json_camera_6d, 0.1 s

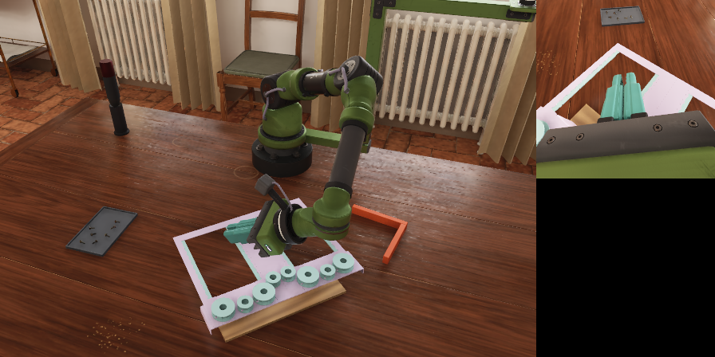R -65 105 878, -77 18 62, 35 -68 64, 6. Camera 1478, -1 -81 -58
{"arm": {"position": [-0.065, 0.105, 0.878], "rotation": [-0.539, -0.707, -0.458, 0.352, -0.683, 0.640], "gripper": 0.006}}

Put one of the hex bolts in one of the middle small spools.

{"arm": {"position": [-0.021, 0.119, 0.853], "rotation": [-0.433, -0.746, -0.506, 0.326, -0.653, 0.683], "gripper": 0.006}}
